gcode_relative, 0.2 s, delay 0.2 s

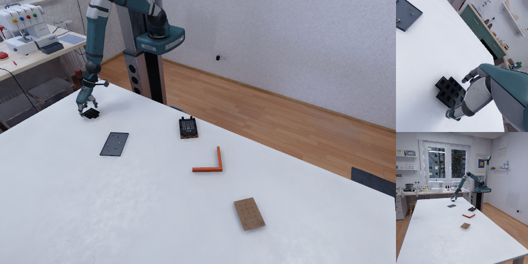R -2 -587 28, -7 1 -100, -3 -100 0, 52, tips 15 1 124, 15 92 125, 6 44 74. Base. Camera 959 -1069 780, -34 61 -71, 86 50 2

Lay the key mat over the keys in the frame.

G91 G1 X0.0 Y-0.1 Z-2.8 A0.0 B0.0 C0.0 S51.3
